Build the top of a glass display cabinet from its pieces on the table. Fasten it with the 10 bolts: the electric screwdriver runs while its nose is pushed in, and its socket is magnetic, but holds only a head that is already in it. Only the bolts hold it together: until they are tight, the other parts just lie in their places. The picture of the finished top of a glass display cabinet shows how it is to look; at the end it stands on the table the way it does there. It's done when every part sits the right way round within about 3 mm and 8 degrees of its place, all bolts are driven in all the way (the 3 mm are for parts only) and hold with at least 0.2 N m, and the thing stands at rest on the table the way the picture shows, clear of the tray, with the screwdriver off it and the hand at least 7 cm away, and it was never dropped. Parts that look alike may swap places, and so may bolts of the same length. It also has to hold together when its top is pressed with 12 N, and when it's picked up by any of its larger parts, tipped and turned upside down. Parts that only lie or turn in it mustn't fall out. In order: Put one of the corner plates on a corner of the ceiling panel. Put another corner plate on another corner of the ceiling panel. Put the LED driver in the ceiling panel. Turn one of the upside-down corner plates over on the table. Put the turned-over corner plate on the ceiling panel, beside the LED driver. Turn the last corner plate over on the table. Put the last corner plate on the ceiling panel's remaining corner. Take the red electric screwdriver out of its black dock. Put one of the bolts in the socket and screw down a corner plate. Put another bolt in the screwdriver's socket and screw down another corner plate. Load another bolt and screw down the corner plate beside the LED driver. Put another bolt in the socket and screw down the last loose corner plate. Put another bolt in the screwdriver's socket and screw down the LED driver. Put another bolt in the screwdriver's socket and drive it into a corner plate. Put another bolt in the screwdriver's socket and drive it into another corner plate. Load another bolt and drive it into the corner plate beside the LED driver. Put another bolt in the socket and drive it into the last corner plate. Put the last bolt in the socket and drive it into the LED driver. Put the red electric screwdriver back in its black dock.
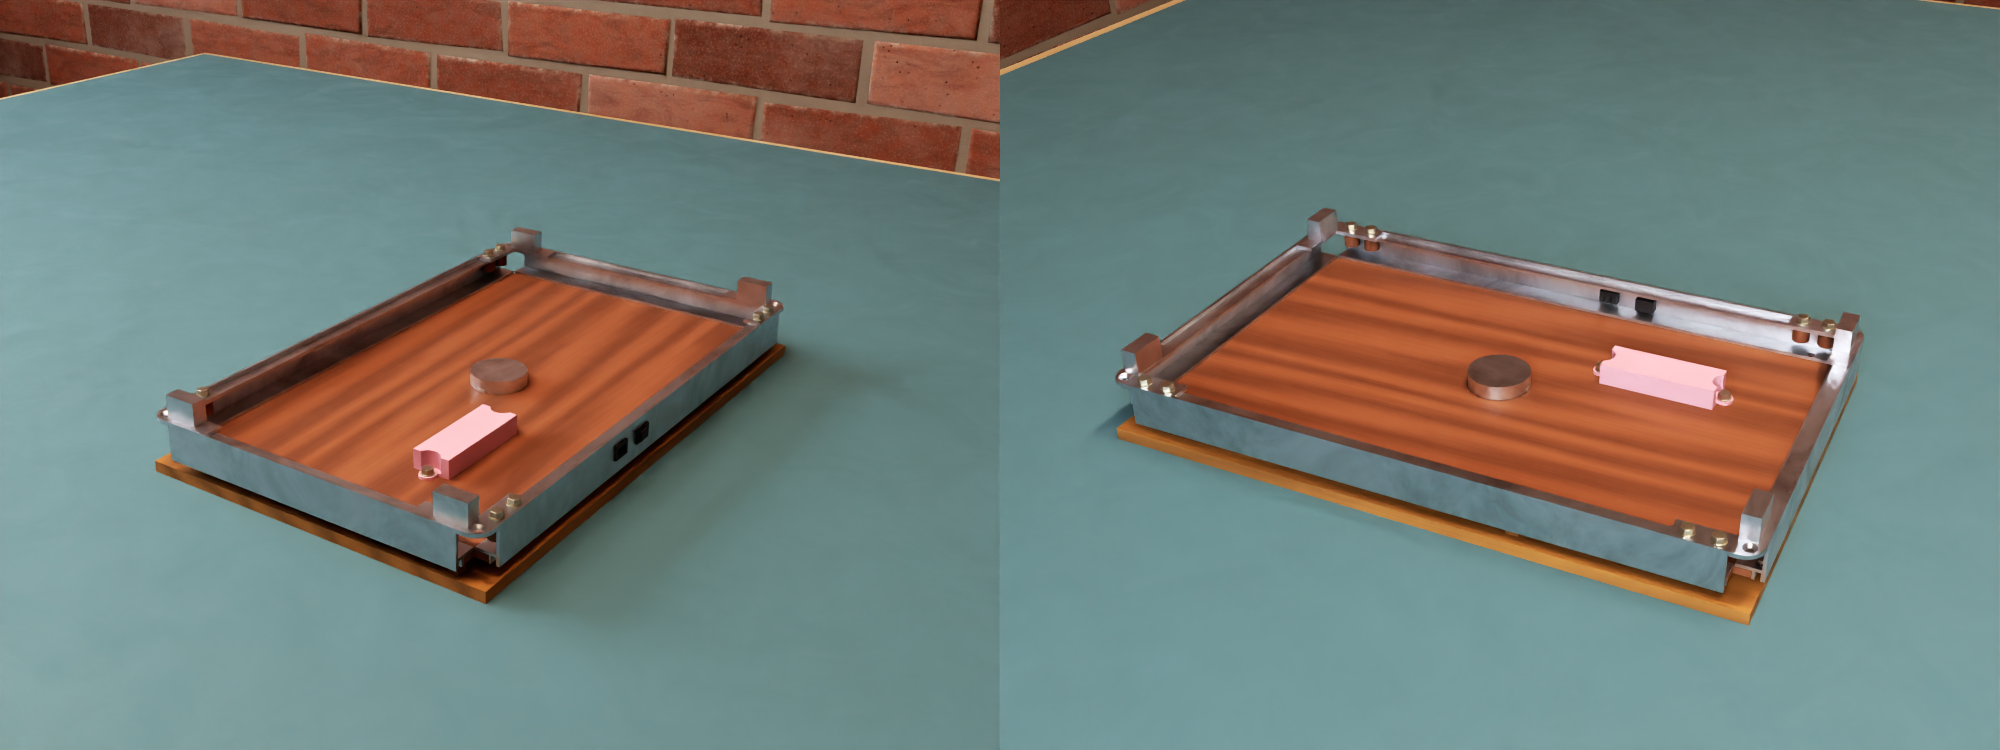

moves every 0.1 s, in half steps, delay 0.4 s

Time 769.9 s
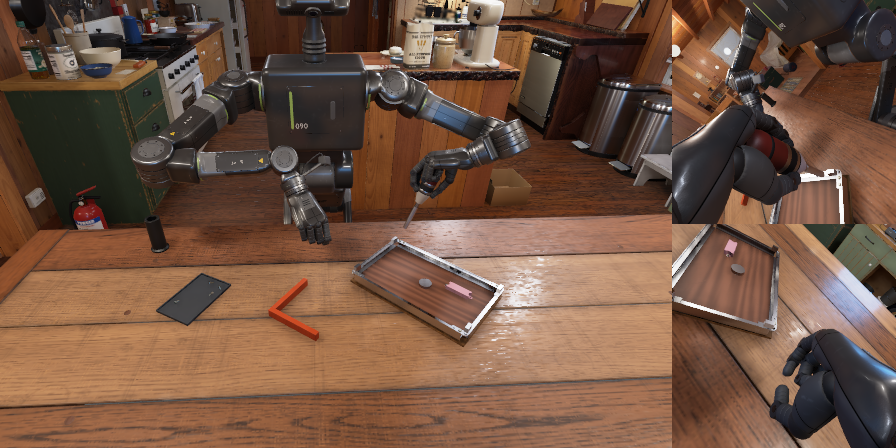C532 R487642456513599507547500412004t518533606i518561607m507543574r490540566l479539560e389591469 L556609468466594501589533468028t515475624i523433626m506433625r490457556l478458551e615595525

R403504458500522496500e442476556
R404502456499522497500
R404504456499524497500
R404504456500524496500 L499496502t502470489
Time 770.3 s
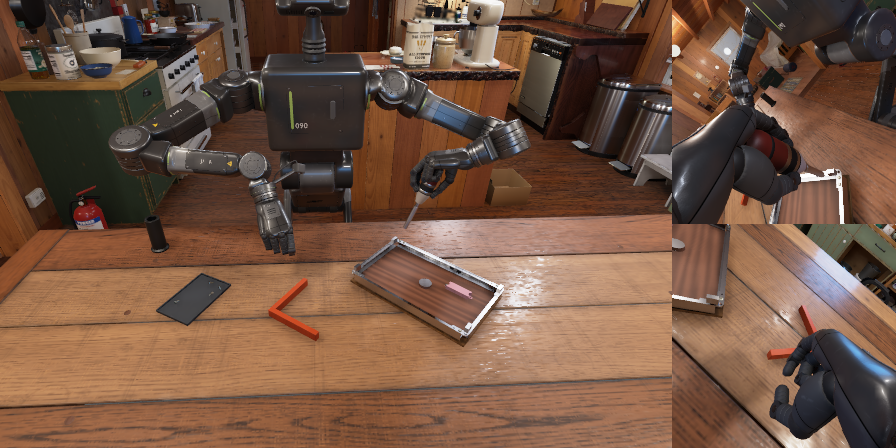C532 R468643447516599505532500405004t518533606i518561607m507543574r490540566l479539560e374587480 L556609468466594501589533468028t515475624i523433626m506433625r490457556l478458551e615595525

R404504456500524496500
R404502459502522496500
R410504461501522498500
R421506466499518497500
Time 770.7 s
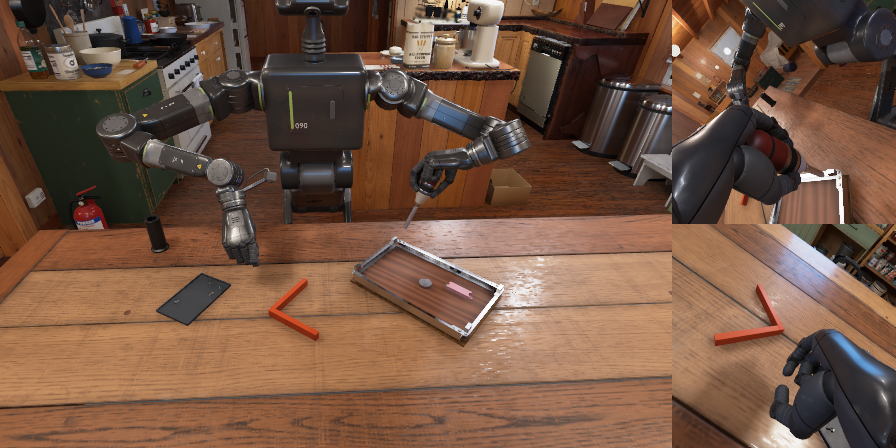C532 R449644438519598502516499401004t518533606i518561607m507543574r490540566l479539560e363583491 L556609468466594501589533468028t515475624i523433626m506433625r490457556l478458551e615595525

R438514472499514497500
R461522484e497496507
R484528492500504500500
R496518498 Lt501470489
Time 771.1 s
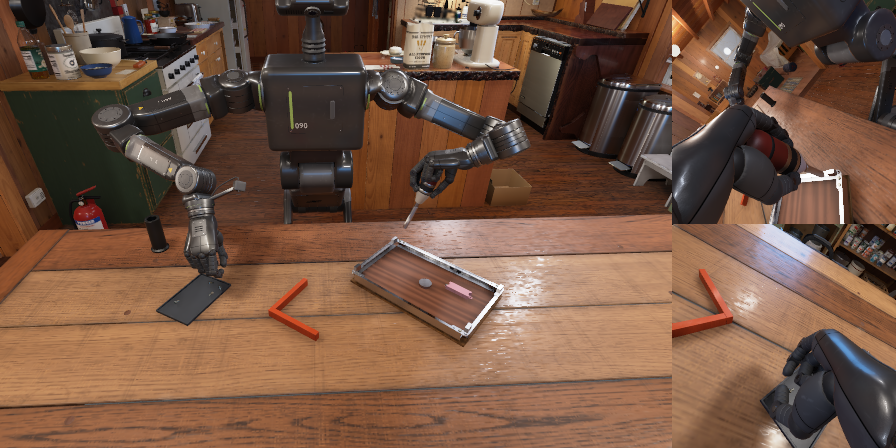C532 R430645429522598500501500400004t518533606i518561607m507543574r490540566l479539560e357580500 L556609468466594501589533468028t515475624i523433626m506433625r490457556l478458551e615595525

hold
hold
R501498503
Lt503470489
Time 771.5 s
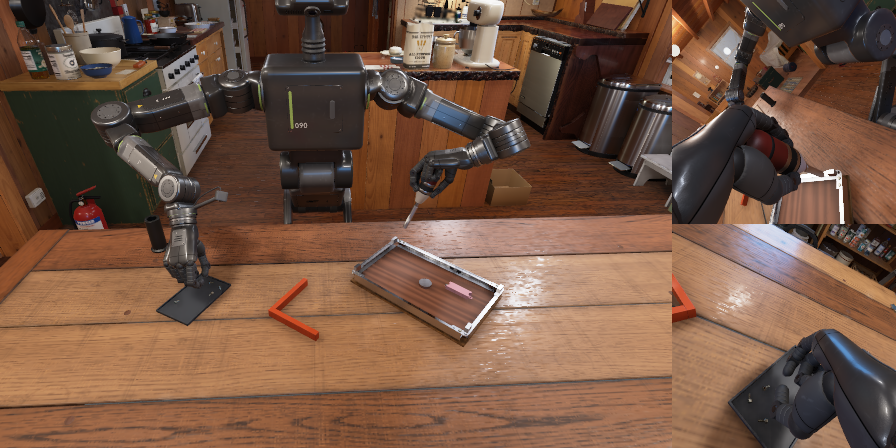C532 R422649425523597498494499400004t518533606i518561607m507543574r490540566l479539560e356580502 L556609468466594501589533468028t515475624i523433626m506433625r490457556l478458551e615595525

hold
hold
hold
hold
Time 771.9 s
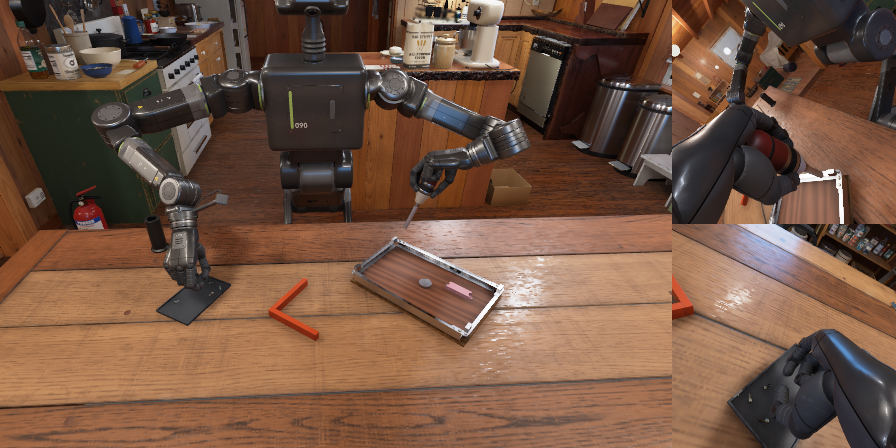C532 R422650425523597498494500400004t518533606i518561607m507543574r490540566l479539560e356580502 L556609468466594501589533468028t514475624i523433625m506432625r490457556l478458551e615595525

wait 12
Lt504470489
hold
hold
hold
hold
hold
hold
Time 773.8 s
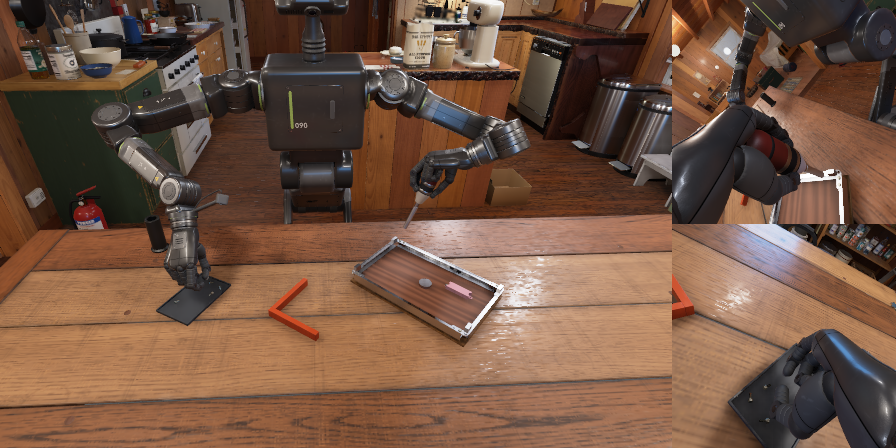C532 R422650425523597498494500400004t518533606i518561607m507543574r490540566l479539560e356580502 L556609468466594501589533468028t515475624i523433626m506433625r490457556l478458551e615595525

hold
Lt502470489
hold
R504508500500492500500
R510522498500478500500
R512534499500474500500
R510538498500482500500
R506530501500492500500
R504516502 Lm501514494
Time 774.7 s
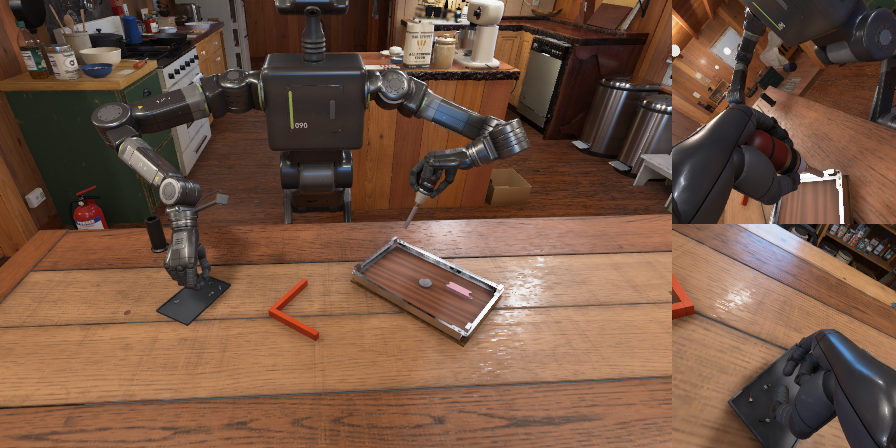C532 R422650425522597499495500400004t518533606i518561607m507543574r490540566l479539560e356580502 L556609468466594501589533468028t514475624i523433626m506433625r490457556l478458551e615595525

hold
hold
Lm499513495
hold
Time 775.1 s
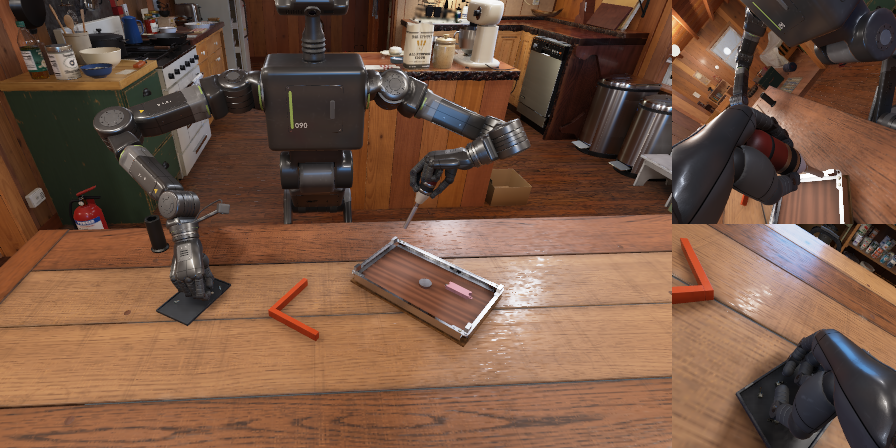C532 R424658425522597502509500400004t518533606i518561607m507543574r490540566l479539560e358583499 L556609468466594501589533468028t514475624i523433625m506433625r490457556l478458551e615595525

R497502501
R496504500 Lt503470489
R497508501
R499508502
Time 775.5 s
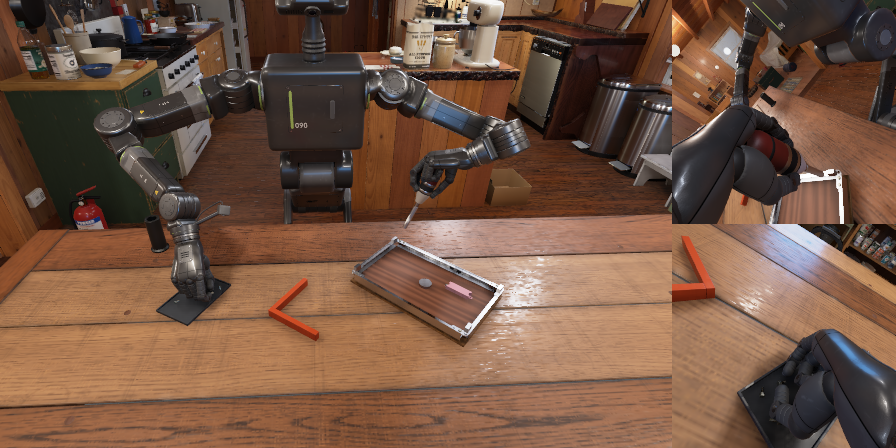C532 R424658425522597502509500400004t518533606i518561607m507543574r490540566l479539560e358583499 L556609468466594501589533468028t514476624i523433625m507433625r490457556l478458551e615595525

R499508502
R499508502
hold
R499506502t500501501i500499501
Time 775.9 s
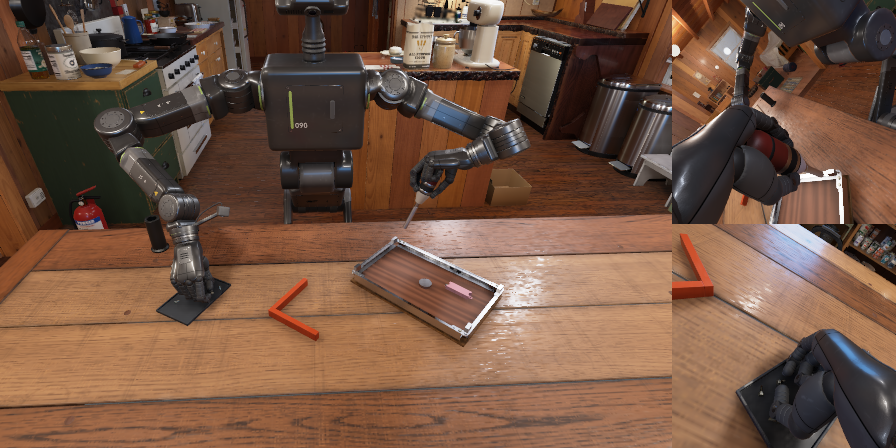C532 R424659425522597502509500400004t518533606i518561607m507543574r490540566l479539560e358583499 L556609468466594501589533468028t514476624i523433625m506433625r490457556l478458551e615595525

R498504499t499504501i500496501
hold
R499504502i500495500
R498504504i501495500
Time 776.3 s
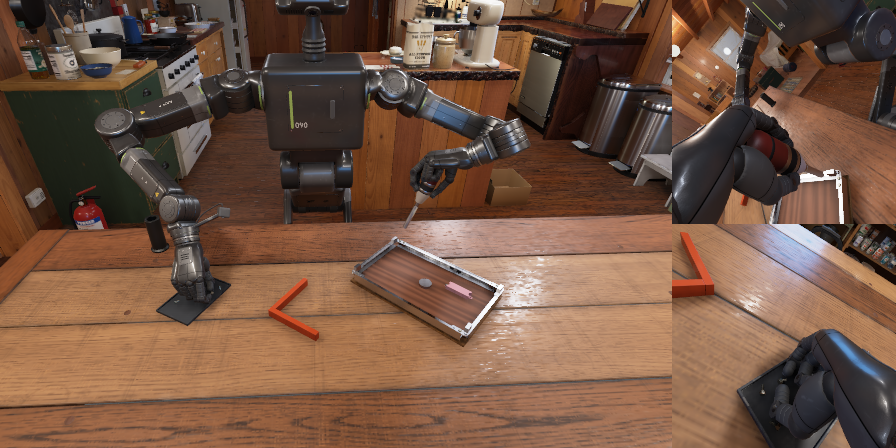C532 R424659425522597501509499400003t518534605i518561607m507543574r490540566l479539560e358584499 L556609468466594501589533468028t514476624i523433625m506433625r490457556l478458551e615595525

hold
Rt500501501i500496500
R499502502t500502501i500497500 Lt504470489
hold
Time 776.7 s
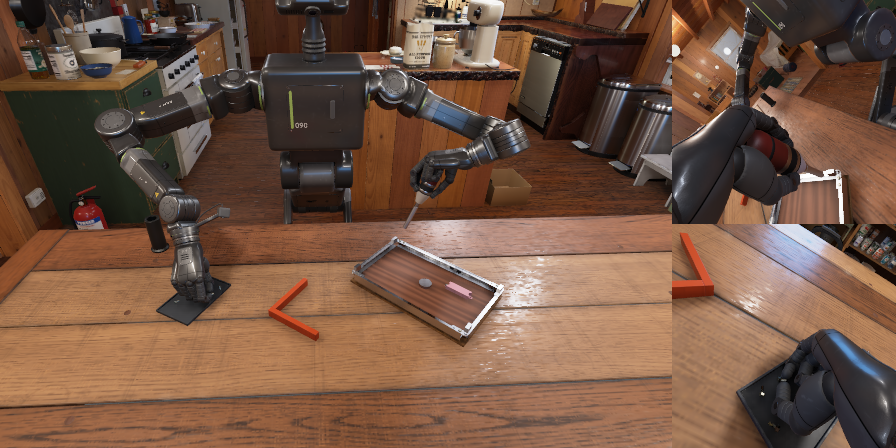C532 R424659425522597501509499400000t517538606i519556608m507543574r490540566l479539560e358584499 L556609468466594501589533468028t514476624i523433625m506433625r490457556l478458551e615595525

Rt500503500
Rt501504498i501495497m500500499r500500499l500501499
Rt501510494i502490493m500500497r500500497l500500497
Rt502515490i503485489l501500497
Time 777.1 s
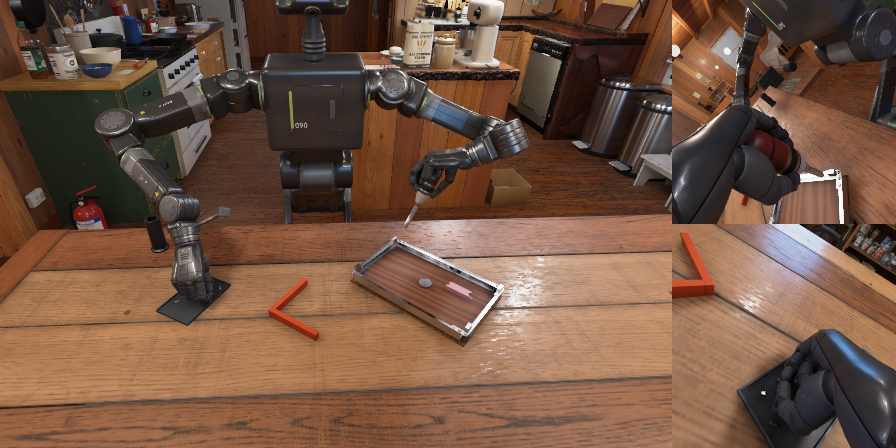C532 R424659425522597502509500400000t517539606i519552608m507543574r490540566l479539560e358584499 L556609468466594501589533468028t515476624i523433625m506433625r490457556l478458551e615595525

Rt502514491m500500497r500500497l501500497 Lt502470489
R499500502m500500497r500500497l501501497
R499494502m500500497
R499486502m500500497r500500497l500500498
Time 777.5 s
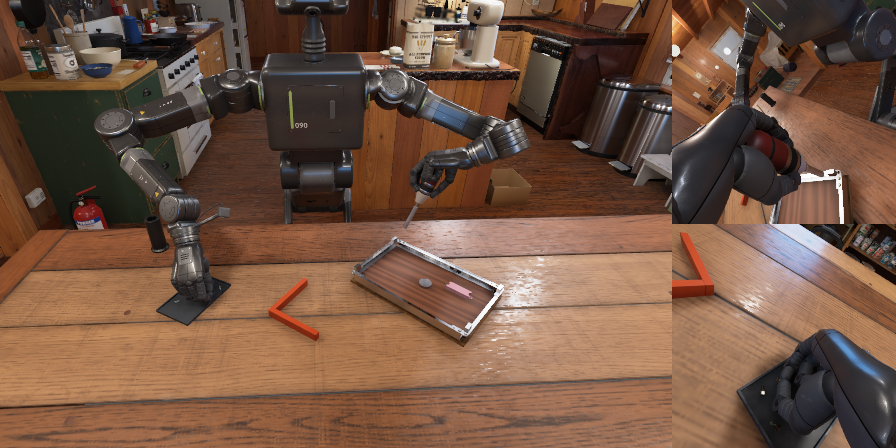C532 R424659425522597501509500400000t518540606i520552608m507543571r490540564l479539558e358584499 L556609468466594501589533468028t515476624i523433625m506433625r490457556l478458551e615595525

R499476502t502515490i503485489m500500497r500500497l500500498
R499468502m500500497l500500498
R499466502m500500497r500501497l500501498
R500470500
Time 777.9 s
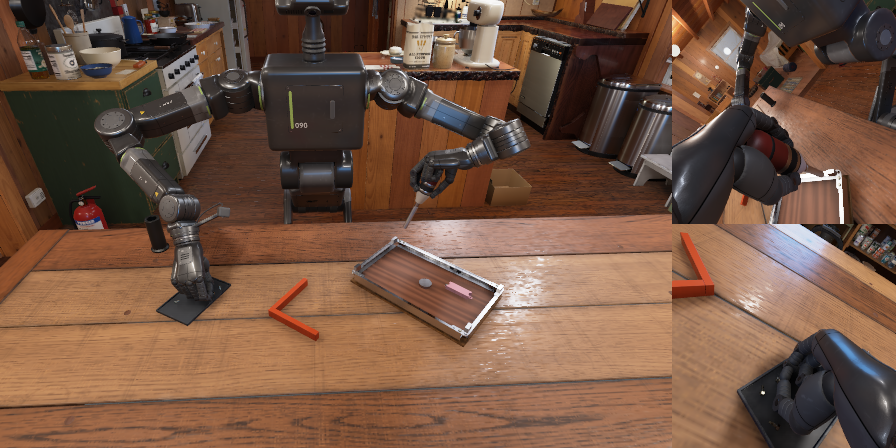C532 R424659425522597502509500400000t518540606i520552608m507543568r490540561l480540555e358584499 L556609468466594501589533468028t515476624i523433625m506433625r490457556l478458551e615595525

R500482500m500501498l500501499
R500492500r499501499l500501499
hold
Rm500501499r499501499l500501499
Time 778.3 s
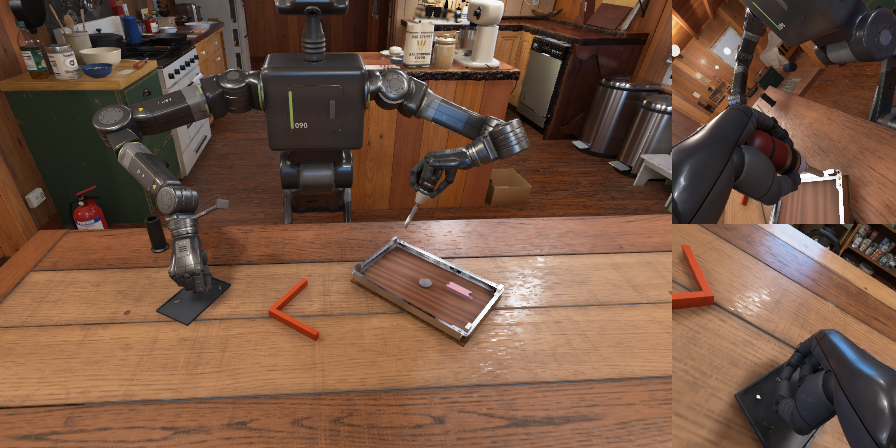C532 R424653425522597502509500400000t517540606i519552608m507543565r490541558l479540552e357582500 L556609468466594501589533468028t515476624i523433625m506433625r490457556l478458551e615595525

Rr500501499
hold
hold
Rr500501500
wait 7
